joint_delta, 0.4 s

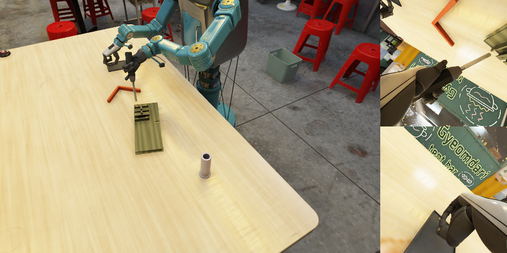R joints 31 18 -25 98 3 -73 33, 584 -204 20, 11 0 -99, 99 -10 11, 0, tips 18 39 106, 19 51 108, 7 45 63. L joints 81 35 -95 113 -8 -87 -11, 606 188 203, 74 68 0, -63 68 38, 0, tips 67 -95 78, 21 -31 73, 5 -29 63. Torso joints 254. Base. Camera 839 1181 833, -36 -61 -71, -87 50 1

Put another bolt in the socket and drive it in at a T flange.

R506517554512644504464500t501504498i501496497m500500500 L530519542536556491516500t498500502i500500492m501494495 B500500500
